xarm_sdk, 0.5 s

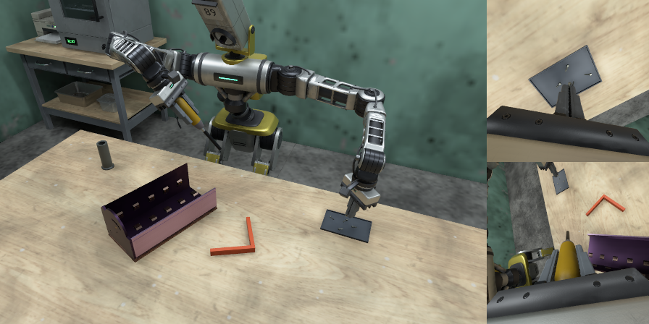R 449 15 331, -20 54 -82, 95 -9 -29, 31. L 403 520 62, -4 -10 -99, -71 -69 10, 2. Base. Camera 1281 473 824, -77 -27 -58, -33 94 1
right.set_servo_cartesian([449.0, 15.4, 330.9, -160.7, -29.7, 74.8])
right.set_gripper_position(238)
left.set_servo_cartesian([402.7, 520.2, 61.5, 174.4, -2.3, -45.5])
left.set_gripper_position(13)
base.move(0.0, 0.0, 0.0)

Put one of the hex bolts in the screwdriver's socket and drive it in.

right.set_servo_cartesian([446.9, 22.9, 323.1, -160.6, -29.8, 74.7])
right.set_gripper_position(0)
left.set_servo_cartesian([410.7, 411.2, 103.9, 161.4, -11.5, -58.3])
left.set_gripper_position(2)
base.move(0.0, 0.1, 0.0)
